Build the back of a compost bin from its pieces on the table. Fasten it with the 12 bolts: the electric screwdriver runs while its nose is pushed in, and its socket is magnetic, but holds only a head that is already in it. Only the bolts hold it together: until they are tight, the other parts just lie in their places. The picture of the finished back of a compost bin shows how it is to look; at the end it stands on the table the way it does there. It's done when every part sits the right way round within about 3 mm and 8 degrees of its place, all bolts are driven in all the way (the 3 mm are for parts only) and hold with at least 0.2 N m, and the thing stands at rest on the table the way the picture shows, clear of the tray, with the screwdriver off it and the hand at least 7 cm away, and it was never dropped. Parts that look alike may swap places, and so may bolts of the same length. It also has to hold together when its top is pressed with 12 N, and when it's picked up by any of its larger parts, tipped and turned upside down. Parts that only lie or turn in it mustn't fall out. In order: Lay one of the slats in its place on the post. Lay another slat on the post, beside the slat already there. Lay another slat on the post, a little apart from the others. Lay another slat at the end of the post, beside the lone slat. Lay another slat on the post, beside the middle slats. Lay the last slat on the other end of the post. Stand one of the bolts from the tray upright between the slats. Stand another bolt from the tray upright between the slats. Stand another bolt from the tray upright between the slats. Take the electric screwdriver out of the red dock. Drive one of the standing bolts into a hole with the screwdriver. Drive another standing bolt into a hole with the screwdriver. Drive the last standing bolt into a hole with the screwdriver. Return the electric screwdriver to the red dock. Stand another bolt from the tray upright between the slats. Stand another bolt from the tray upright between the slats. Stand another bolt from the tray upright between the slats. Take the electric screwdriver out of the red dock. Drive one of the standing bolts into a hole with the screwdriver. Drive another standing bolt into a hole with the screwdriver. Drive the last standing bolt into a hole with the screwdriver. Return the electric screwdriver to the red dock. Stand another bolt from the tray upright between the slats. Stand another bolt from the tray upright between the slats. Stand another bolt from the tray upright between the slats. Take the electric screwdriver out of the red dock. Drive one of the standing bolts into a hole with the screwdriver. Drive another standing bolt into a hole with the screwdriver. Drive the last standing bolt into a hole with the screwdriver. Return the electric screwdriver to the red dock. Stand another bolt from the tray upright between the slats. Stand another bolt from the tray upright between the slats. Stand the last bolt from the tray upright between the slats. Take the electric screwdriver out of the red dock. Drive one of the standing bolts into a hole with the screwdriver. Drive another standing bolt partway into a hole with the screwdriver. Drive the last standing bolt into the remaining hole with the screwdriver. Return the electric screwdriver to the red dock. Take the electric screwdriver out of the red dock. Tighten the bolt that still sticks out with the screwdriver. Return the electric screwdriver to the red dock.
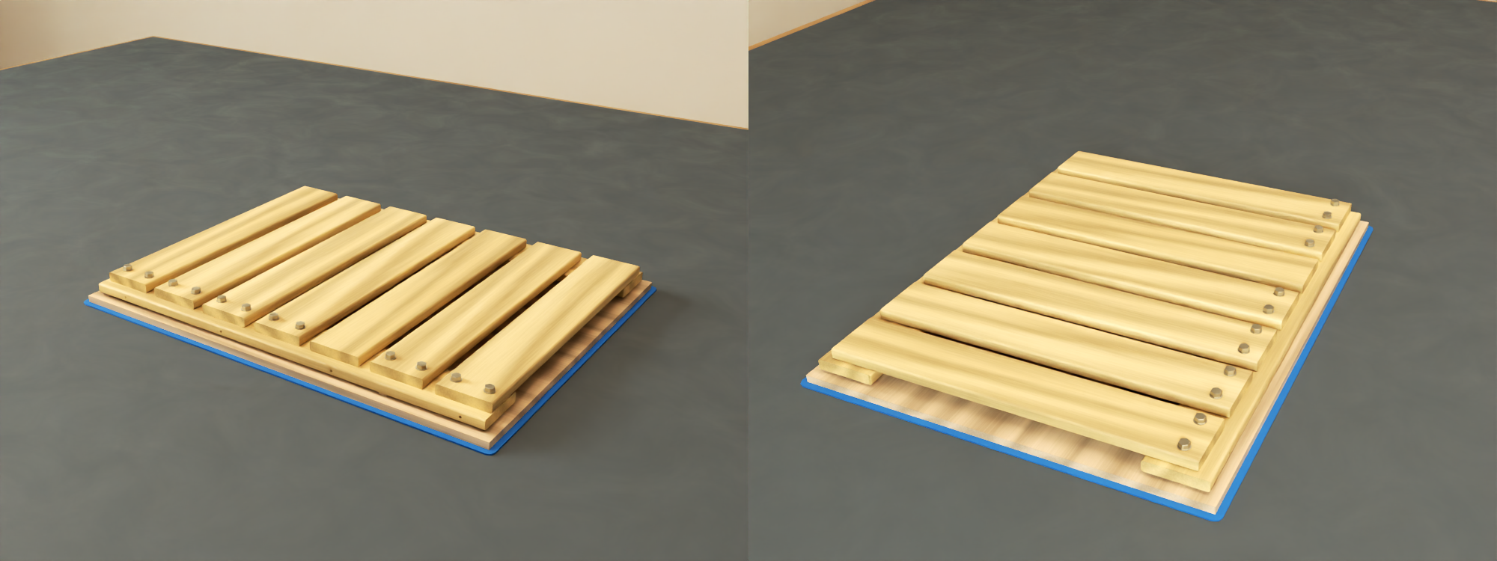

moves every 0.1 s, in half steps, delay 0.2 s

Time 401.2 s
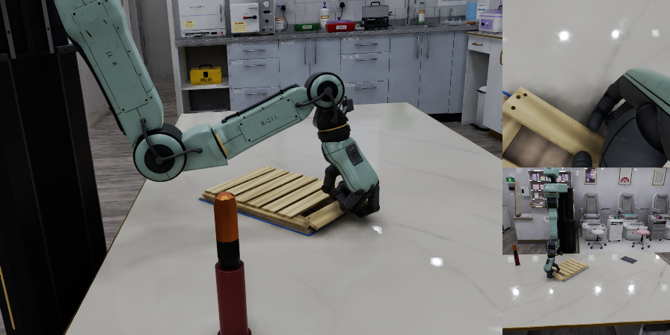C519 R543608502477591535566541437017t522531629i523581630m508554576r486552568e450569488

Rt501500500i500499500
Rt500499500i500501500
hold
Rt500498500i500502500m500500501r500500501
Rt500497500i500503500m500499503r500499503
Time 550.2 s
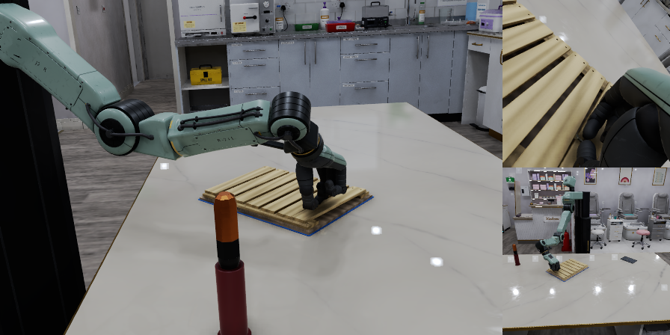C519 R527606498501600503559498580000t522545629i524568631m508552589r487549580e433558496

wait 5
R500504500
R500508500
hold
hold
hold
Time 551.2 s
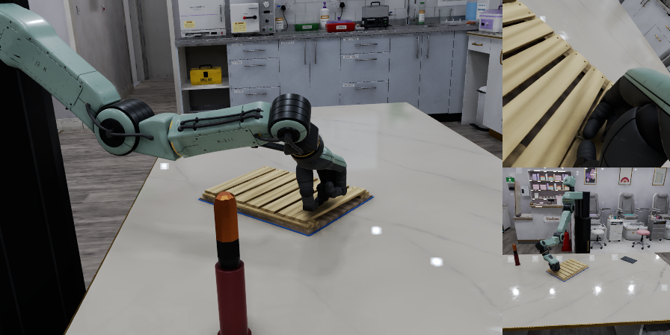C519 R527607498501600503559497580000t522545629i524568630m508552589r487549580e433558496

hold
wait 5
R500502500e500510500
hold
hold
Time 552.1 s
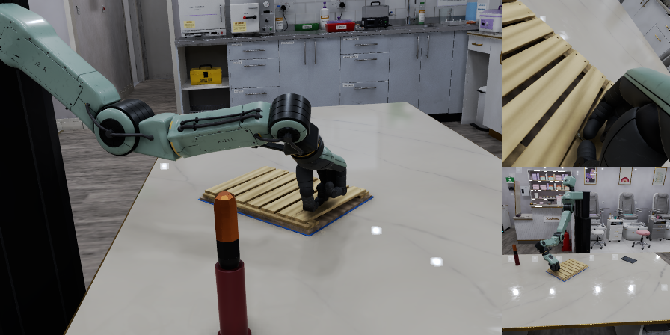C519 R527607498501600503559497580000t522545629i524568630m508552589r487549580e433558496

hold
R498502501
hold
hold
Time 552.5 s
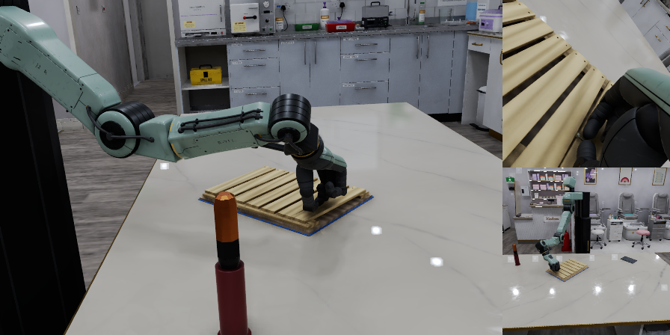C519 R527607498501600503559497580000t522545629i525568630m508552589r487549580e433559496

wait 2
Rt500503500i500498500
Rt500505500i500495500
hold
Rt500500499i500499500
Rt501503499i501498499m499500498r500500498
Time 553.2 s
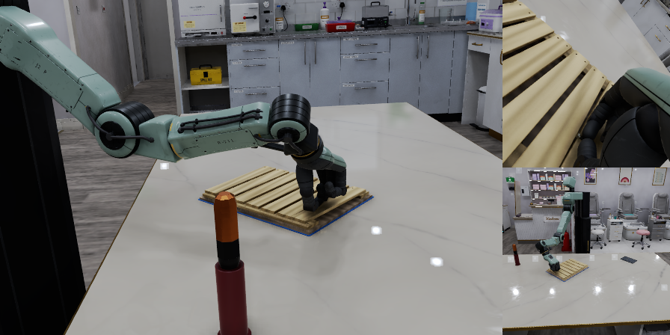C519 R527607498501600503559497580000t522548629i525565631m508552589r487549580e433559496

R499498498i501498499m500500496r500500496
R500492497i500498499
R502488499t500502499m500500496r500500496
R502486499m500500496r500500497
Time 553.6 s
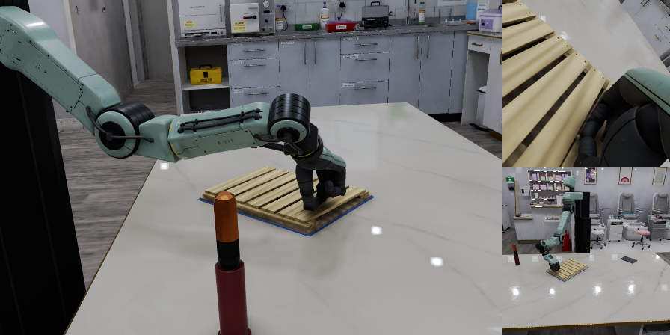C519 R527607497501600503559498580000t523549628i525564630m508552586r487549576e433559496

R500488500m500500496r500500497
R500492500m500500497r500501497
Rm500501498
hold
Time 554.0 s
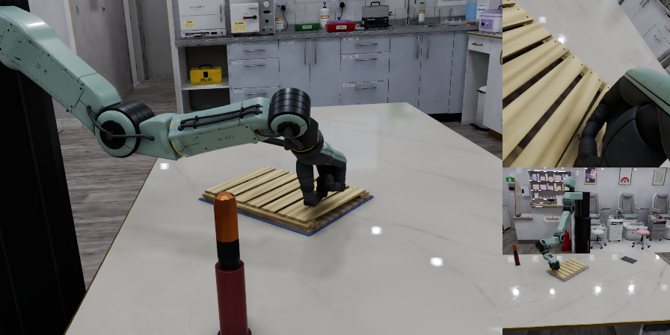C519 R527604497501600503559498580000t522549628i525564630m508552581r487549573e433559496

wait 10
Ri501497499
hold
hold
Ri500498499
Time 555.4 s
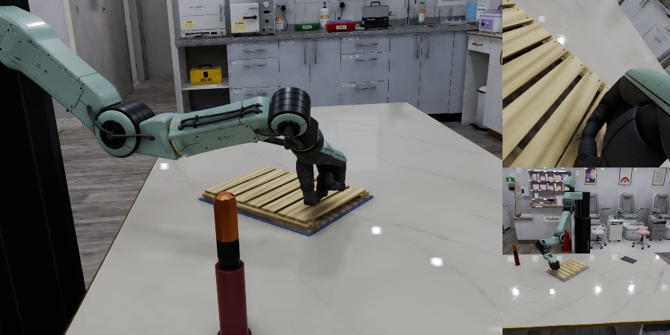C519 R527604497501600503559498580000t522549628i525564630m508553580r487550571e433558496

R500496500
R501484502
R501474502501504502500
R500476503502512503500
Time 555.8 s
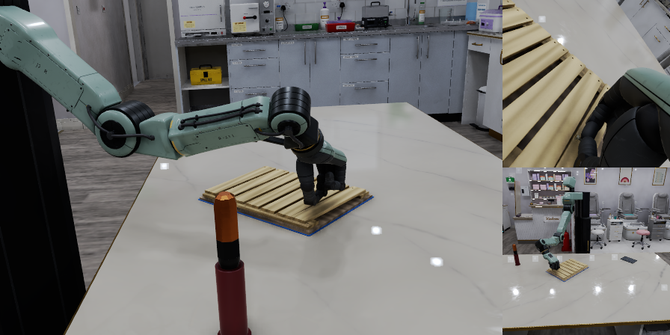C519 R527603497501600503560497580000t522549628i525564630m508553580r487550571e433558496

R498486501505518504500
R498496501506526505500
R500500503506532505500
R500500503506534505500
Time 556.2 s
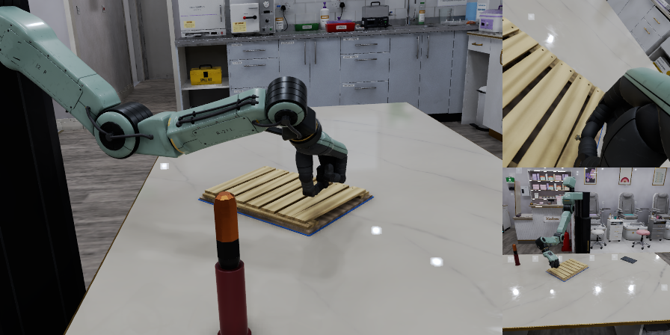C519 R527600498498600506570497571000t522549628i525564630m508553580r487550571e431560496

R498502501508534507500
R500502503508534504500
R500502503508534504500
R500502503508534504500
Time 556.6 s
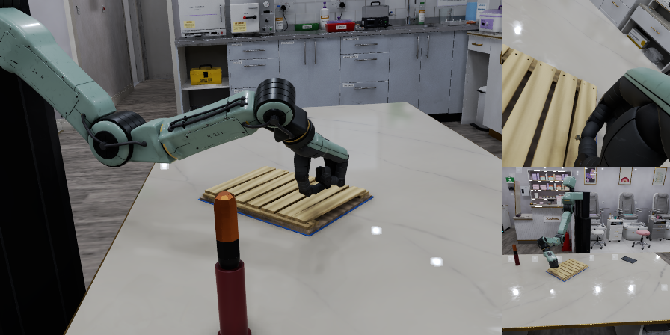C519 R527600499496599513587497550000t522549628i525564630m508553580r487550571e427565498

R500502503508534504500
R500502503510534503500
R498502501510534503500
R498502501508534501500
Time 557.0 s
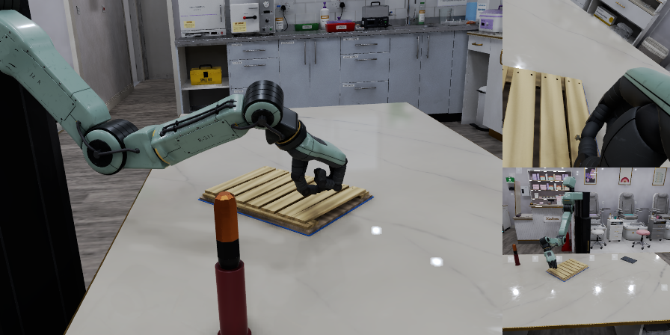C519 R527600500498598520597497525000t522549628i525564630m508553580r487550571e422570501

R497502502510534500500
R497502502510534500500
R497502502508534501500
R498504504509534498500
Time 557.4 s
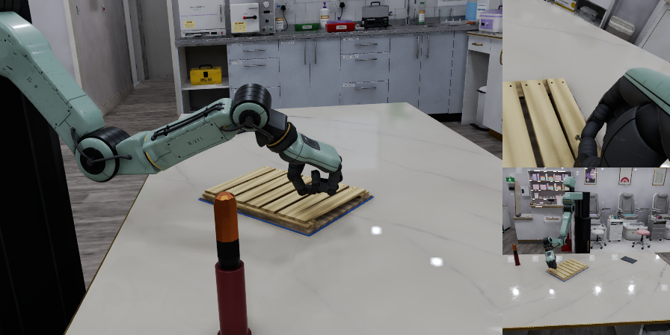C519 R528600501504596528600497498000t522549628i525564630m508553580r487550571e417574504

R500502503509534498500
R497502502509534498500
R497502502508536497500
R497504502508536497500
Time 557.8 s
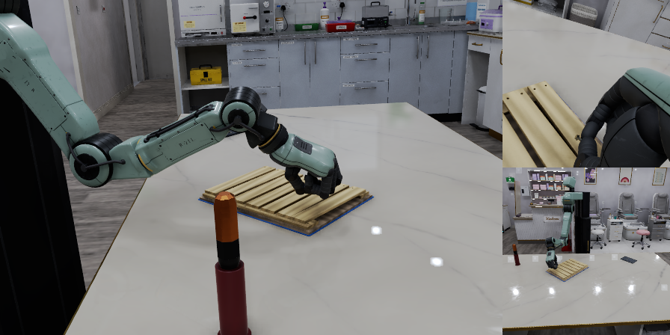C519 R528600502513594533596497471000t522549628i525564630m508553580r487550571e412578507

R498502504509534496500
R496502505509534496500
R496502505508534497500
R496500505506532495500
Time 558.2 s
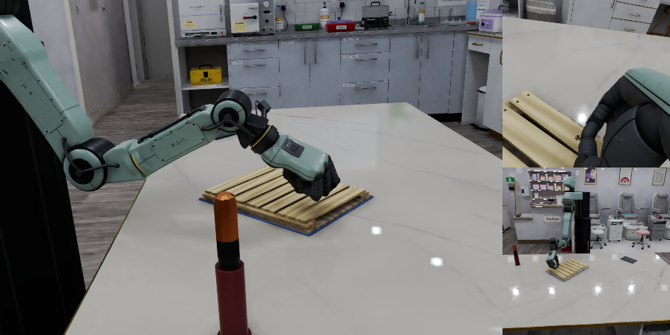C519 R528601503525591534584497446000t522549628i525564630m508553580r487550571e407582511

R496502505506530495500
R498502504505522496500
R498500501503514498500
hold
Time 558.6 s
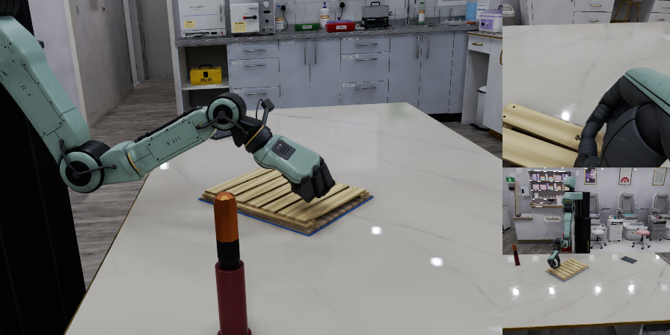C519 R528601504535588532570498429000t522549628i525564630m508553580r487550571e404584515

R500500500500502500500
hold
hold
hold
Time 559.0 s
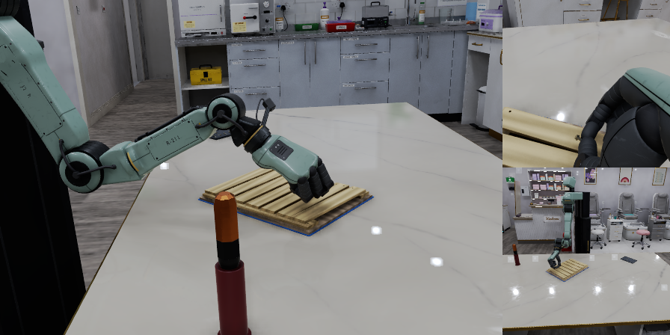C519 R528601504537588532568498427000t522549628i525564630m508553580r487550571e403584515

R500500500
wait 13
R501502502
R506508508
R512514513
R517518515
R517518515
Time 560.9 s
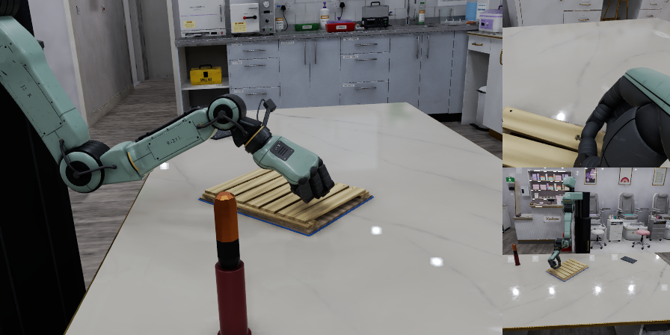C519 R529602505536588532568498427000t522549628i525564630m508553580r487550571e404583516

R510512510
R504506505
R501502502
R500502500
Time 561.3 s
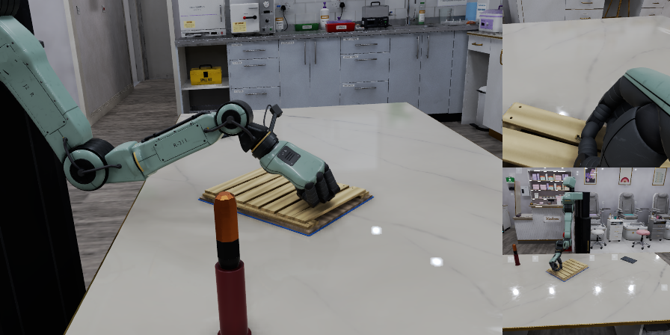C519 R532606508536588532568498427000t522549628i525564630m508553580r487550571e405583517

hold
hold
Ri501498498
R500500500
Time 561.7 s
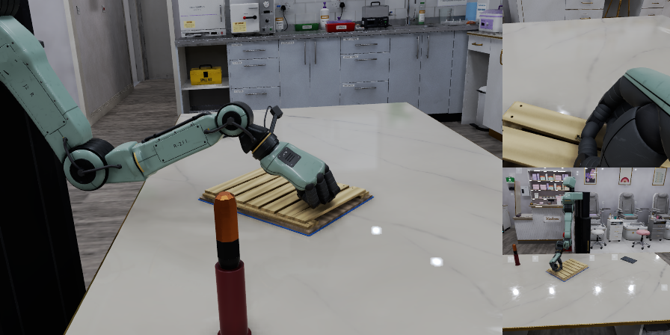C519 R532606508536588532568498427000t522549628i525564630m508553580r487550571e405583517

Rt499502499
hold
hold
hold
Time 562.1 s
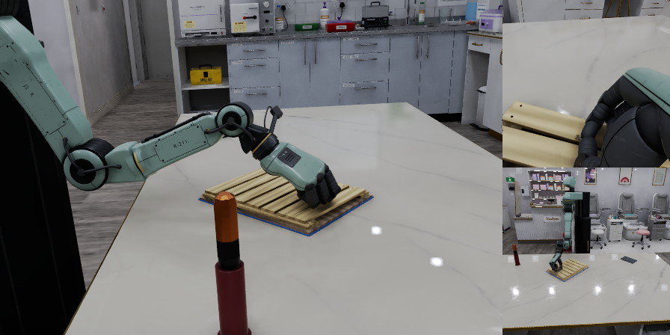C519 R532606508536588532568498427000t522549628i526564630m508553580r487550571e405583517

hold
Rt501501500
Ri500497499
hold
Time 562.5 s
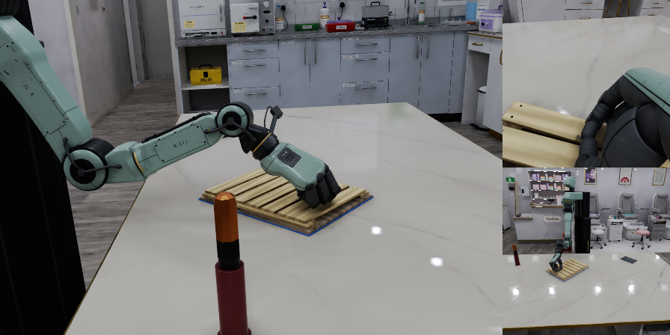C519 R532606508536588532568498427000t521549628i526564630m508553580r487550571e405583517

hold
Rt500502499
hold
hold
hold
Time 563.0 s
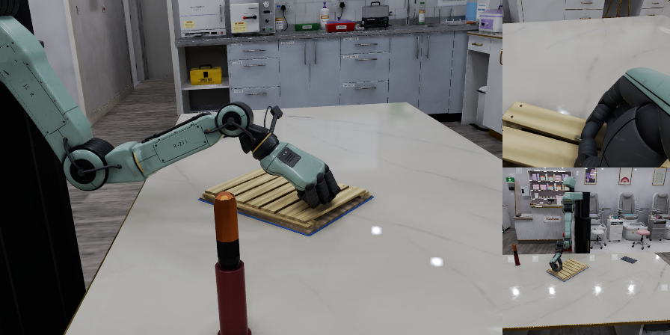C519 R532606508536588532568498427000t522549629i525564631m508553580r487550571e405583517

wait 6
Rt500501500i500499500
Rt500499500i500501500
hold
Rt500499500
Rt500497500i499503500m500500502r500500502
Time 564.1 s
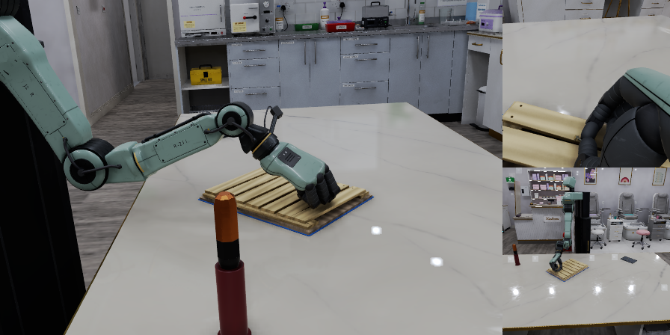C519 R532606508536588532568498427000t522549629i525564631m508553580r487550571e405583517

Ri499504500m500499505r500499505
Rt500497500m500499506r500499506
Rm500500506r500499505
Rm500500503r500500503
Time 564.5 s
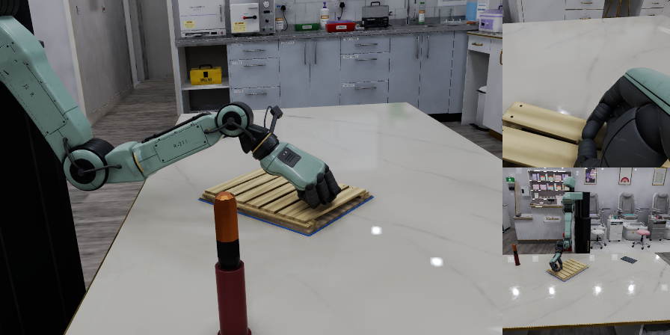C519 R532606508536588532568498427000t522546629i525567631m508552584r487549575e405583517

Rm500500503r500500502
R499494498
R497488500
R492482493
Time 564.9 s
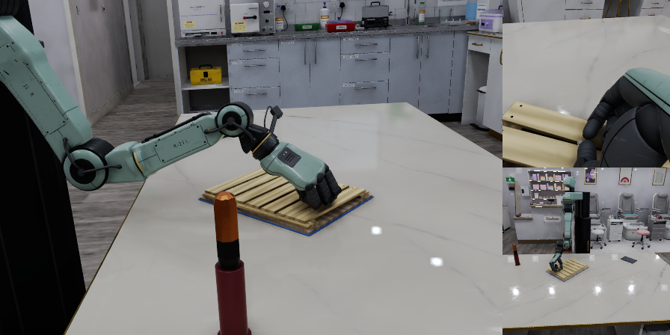C519 R532606508536588532568498427000t522545629i524568631m508552589r487549579e405583517

R486480485
R485484484
R486488488
R491494492
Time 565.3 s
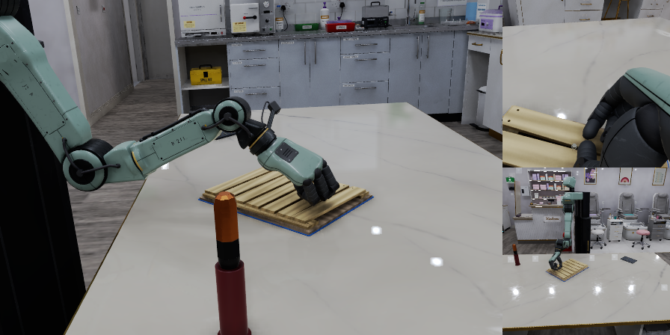C519 R530602505537588531568498427000t522545629i524568631m508552589r487549579e404583516

R496498495
hold
hold
hold
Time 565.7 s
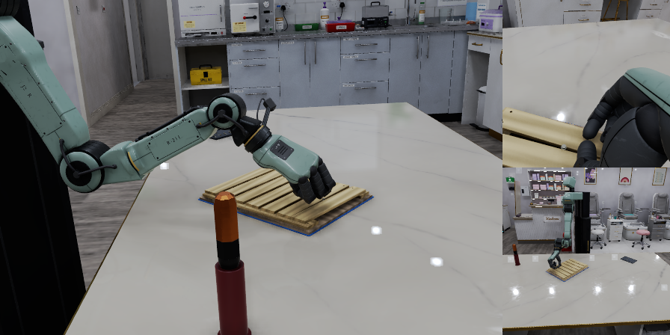C519 R528601504537588532568498427000t522545629i524568631m508552589r487549579e404584515

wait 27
R498492501
R500480503500498500500
R499478518498494501500
R497484542498490501500
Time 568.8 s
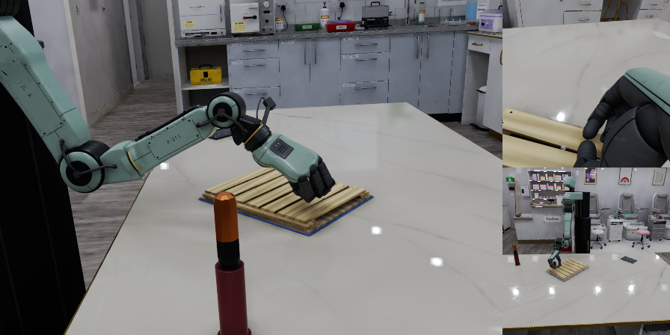C519 R528599504536588532568498427000t522545629i524568631m508552589r487549579e404583515

R495490566497484502500
R493496586495480504500
R490500596497478502500
R488504597497476502500
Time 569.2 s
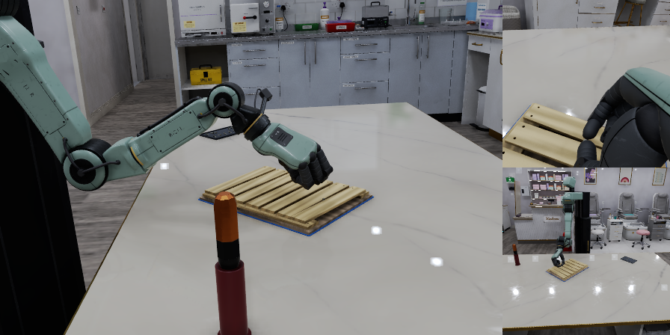C519 R527597518531589533576497435000t522545629i524568631m508552589r487549579e404583519

R487504595495476504500
R487502595495476504500
R485500597497476502500
R480500596497476502500
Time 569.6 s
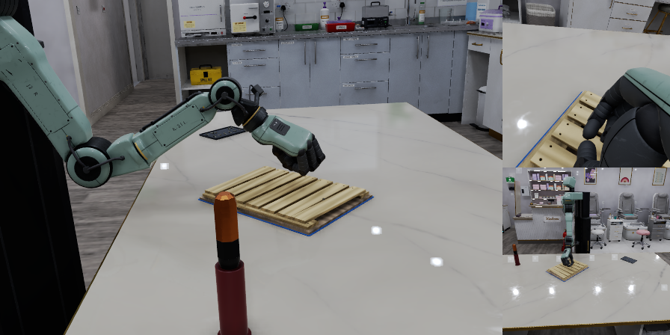C519 R524597540523591534587497450000t522545629i524568631m508552589r487549579e404584525

R479500594497476502500
R477502595497476502500
R477504595497476502500
R477502595497478502500
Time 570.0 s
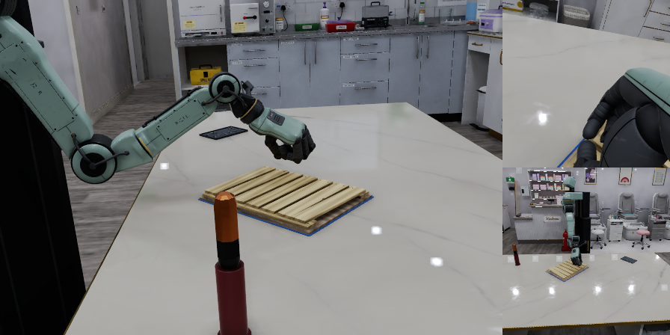C519 R519598561515593535594497467000t522545629i524568631m508552589r487549579e403583530

R474500595496478501500
R474500595496476501500
R474498595496476501500
R474498595496476501500
